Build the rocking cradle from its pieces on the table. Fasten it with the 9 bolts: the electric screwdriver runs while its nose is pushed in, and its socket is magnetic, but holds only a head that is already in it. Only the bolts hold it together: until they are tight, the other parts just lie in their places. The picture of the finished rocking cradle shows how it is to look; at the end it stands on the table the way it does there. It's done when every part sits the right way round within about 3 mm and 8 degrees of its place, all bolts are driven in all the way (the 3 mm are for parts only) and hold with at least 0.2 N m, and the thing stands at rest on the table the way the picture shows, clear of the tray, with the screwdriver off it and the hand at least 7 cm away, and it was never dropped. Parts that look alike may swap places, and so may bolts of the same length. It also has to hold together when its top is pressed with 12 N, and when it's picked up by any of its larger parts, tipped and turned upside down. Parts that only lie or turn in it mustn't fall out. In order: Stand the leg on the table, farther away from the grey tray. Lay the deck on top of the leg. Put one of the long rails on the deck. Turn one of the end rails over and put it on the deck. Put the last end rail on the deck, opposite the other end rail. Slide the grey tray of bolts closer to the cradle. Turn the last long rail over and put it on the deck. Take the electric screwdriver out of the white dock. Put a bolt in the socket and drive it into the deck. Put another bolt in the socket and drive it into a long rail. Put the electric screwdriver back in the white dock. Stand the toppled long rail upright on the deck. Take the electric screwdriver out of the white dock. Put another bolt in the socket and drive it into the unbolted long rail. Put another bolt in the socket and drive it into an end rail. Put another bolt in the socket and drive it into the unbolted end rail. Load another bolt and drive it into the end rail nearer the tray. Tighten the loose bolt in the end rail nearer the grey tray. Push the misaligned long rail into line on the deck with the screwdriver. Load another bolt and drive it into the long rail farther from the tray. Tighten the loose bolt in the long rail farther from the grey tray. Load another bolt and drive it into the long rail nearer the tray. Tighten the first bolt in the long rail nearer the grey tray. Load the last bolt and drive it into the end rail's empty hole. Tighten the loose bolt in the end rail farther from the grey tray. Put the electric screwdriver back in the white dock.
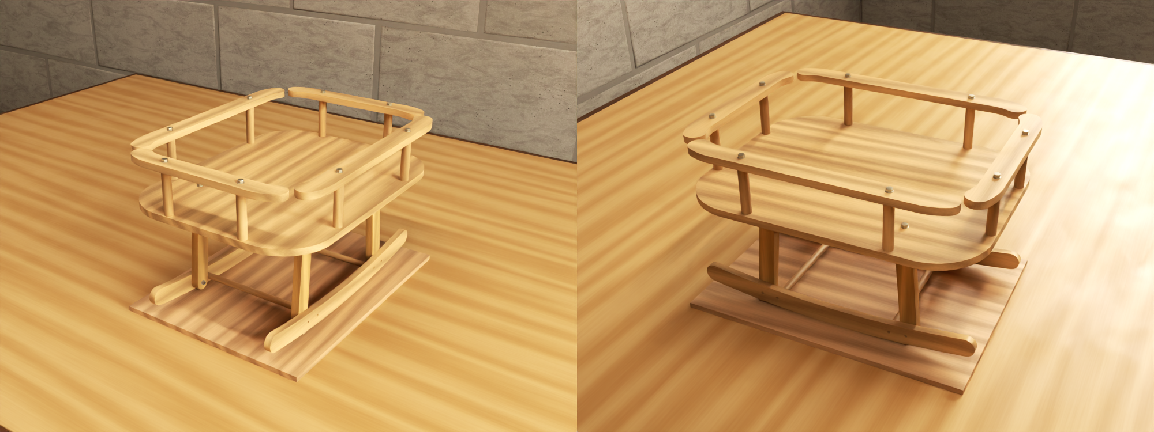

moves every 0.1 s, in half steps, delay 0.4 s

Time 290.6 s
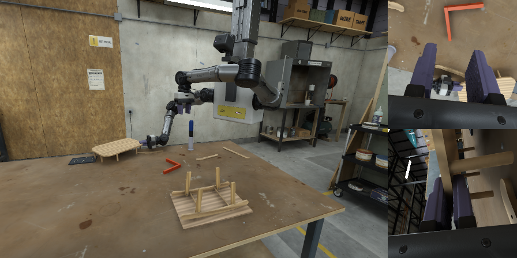C515 R401612565413504452503600503007e455556647 L484541492500600501415500447035e553489448

R543502515500492497500
R542502516500492497500
R540502514500492497500
R543502515500492497500
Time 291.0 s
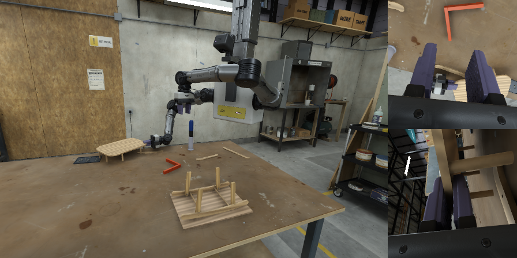C515 R408612568414504449503600503007e455553649 L484541492500600501415500447035e553489448

R543502515501492499500
R543500515501492499500
R542500513500492497500
R543504515500492497500
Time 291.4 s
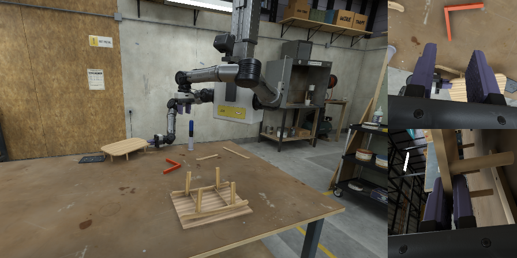C515 R415612571415504447503600503007e456551651 L484541492500600501415500447035e553489448

R543504515500490497500
R545504513
R545502513500492497500
R543502512501492499500
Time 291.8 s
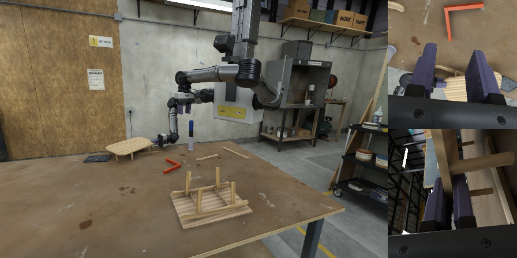C515 R421611573417504445503600503007e456549653 L484541492500600501415500447035e553489448

R538504511501492499500
R534504510500492497500
R529502508
R527502508500494497500
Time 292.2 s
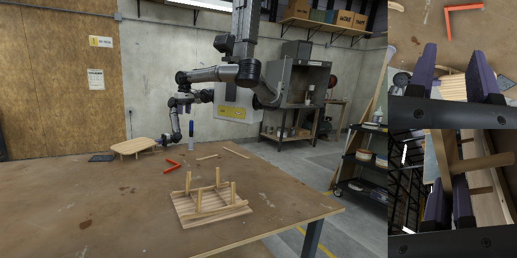C515 R428612576418504442503600503007e457548654 L484541492500600501415500447035e553489448

R522500507
hold
hold
hold
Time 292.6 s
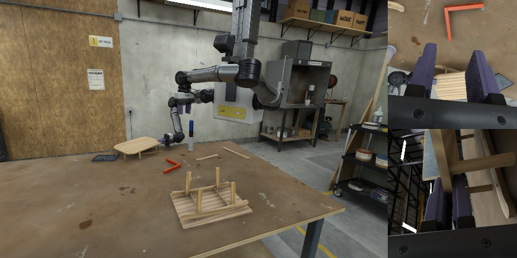C515 R433612577420504441502600504006e457547655 L484541492500600501415500447035e553489448

R507502502
hold
hold
hold
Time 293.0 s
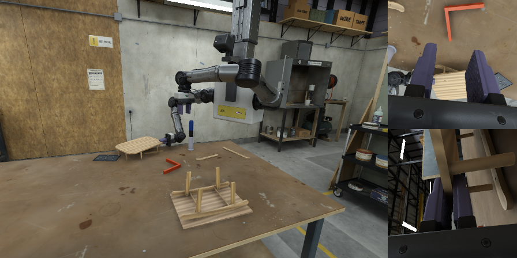C515 R435612578420504440503600504007e457546655 L484541492500600501415500447035e553489448

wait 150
R506494500
R503476500
R500460497
R493450490
R483444475
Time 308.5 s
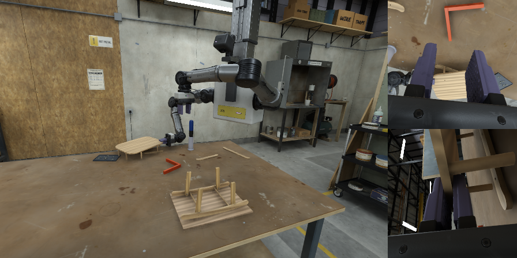C515 R435612578420504440502600504007e458547655 L484541492500600501415500447035e553489448

R468436456497502506500
R461432440497504506500
R459432435497504506500
R459434435498504504500
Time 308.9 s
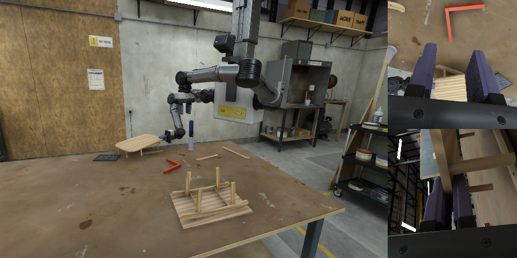C515 R435604577421507439505600505007e455539655 L485541492500600501415501447035e553489448

R460432433498504504500
R462434429497504506500
R462436426497504506500
R462440426497504506500
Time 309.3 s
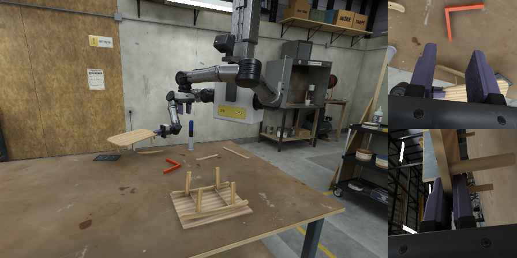C515 R427590564419507441505600504007e453535654 L485541492500600501415501447035e553489448

R461444428497504506500
R459450426498504504500e484556450
R458454422498504504500
R457456418498504504500
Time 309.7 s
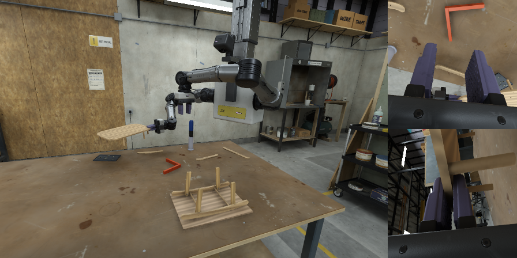C515 R419578551418507444505600504007e452540650 L485541492500600501415501447035e553489448

R458460419498506504500
R458464419
R460466418497504506500
R461466413498504504500
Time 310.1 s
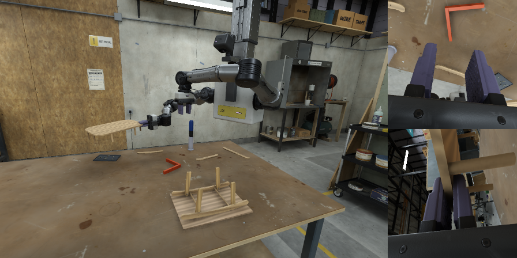C515 R410567533416506447505600504007e448551640 L485541492500600501415501447035e553489448

R464466411498504504500
R467466408498504504500e483512396
R467468408498504504500
R466470409498504504500
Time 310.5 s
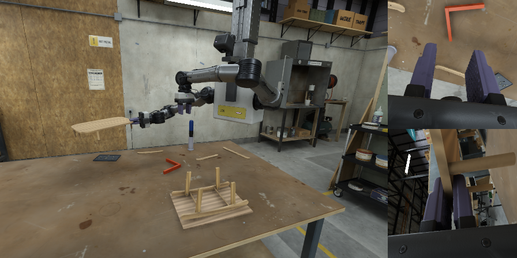C515 R402560518414506449505600503007e444562622 L485541492500600501415501447035e553489448

R464472411498504504500
R466472409501504504500
R466468409501504504500
R466468409498504504500
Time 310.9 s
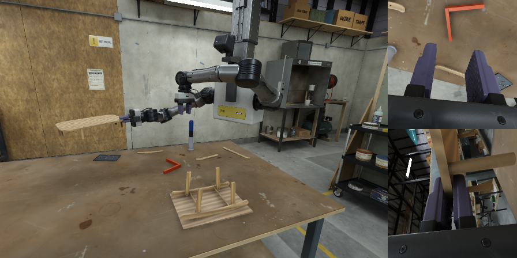C515 R394553499412506452505600503007e441565600 L485541492500600500415501447035e553489448

R466470409498506504500
R467470408
R467470411500504503500
R469472422500504503500
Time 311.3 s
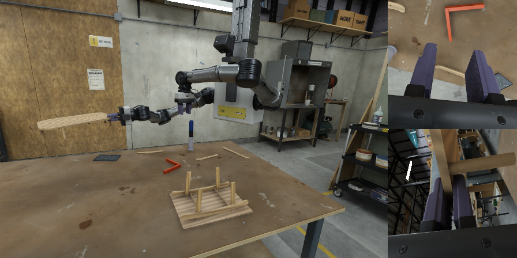C515 R385546477411506455505600503007e441563578 L485541492500600500415501447035e553489448

R478478441
R489486461500502506500
hold
hold
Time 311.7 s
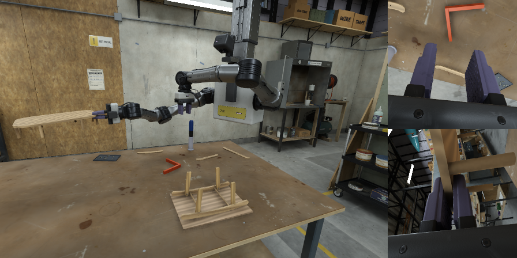C515 R378540458409506458505600502007e445555555 L485541492500600500415501447035e553489448

R499500501
hold
R499498499500500503500
hold
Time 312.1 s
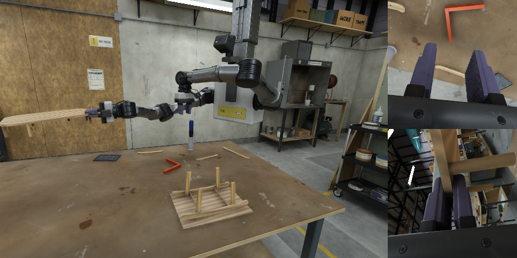C515 R375537451409505459505600502007e449549544 L485541492500600500415501447035e553489448

hold
hold
R497496503
R497496506500502503500 B500501501
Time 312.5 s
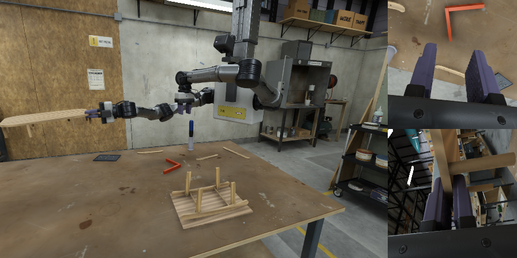C515 R375537451409506459505600503007e449549544 L485541492500600501415501447035e553489448

R494498508 B500501502
R495498510e493496510 B501501504
R491498514498502504500 B501501505
R488496519 B500501506
R488500522501502504500 B500501506
R488498528501504504500 B501502507
